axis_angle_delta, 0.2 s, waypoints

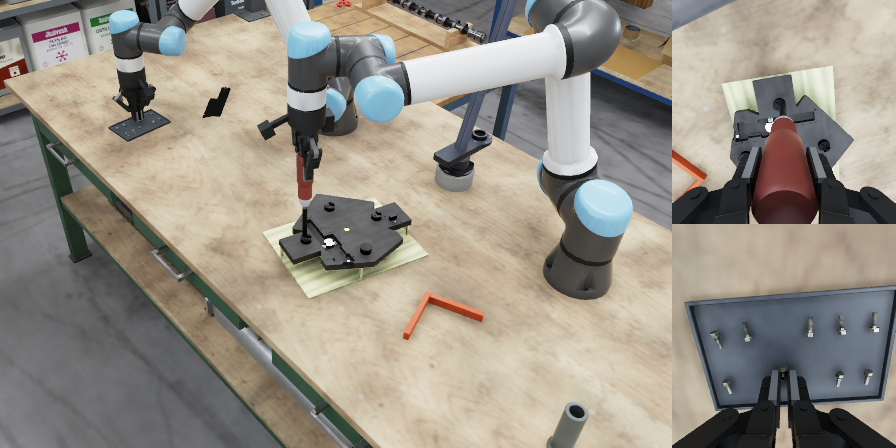R 502 -774 29, 0 -3 -100, 100 2 0, 6. L 502 -23 260, 0 -2 -100, -37 -93 1, 36. Camera 1241 849 1063, -53 -55 -64, -74 67 4

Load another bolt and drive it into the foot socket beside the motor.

right position: 0.0 0.0 0.0; gripper: 0.8
left position: 0.0 0.0 -0.4; gripper: 2.7
